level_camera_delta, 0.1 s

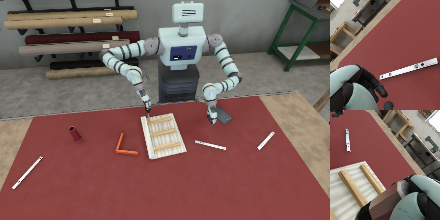R -99 793 736, 5 100 0, 47 -2 -88, 24, tips 9 20 103, 18 59 105, 3 55 105. L 293 886 690, 0 100 0, -36 0 93, 3, tips 14 -28 90, 15 -51 91, 5 -36 62. Base. Camera 981, 1 75 66, 100 -1 0

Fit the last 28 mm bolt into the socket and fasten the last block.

R495499509496500497485t504521494i498483495m501492497 L500500500500500500501t500500500i500500500m500500500 B500500500
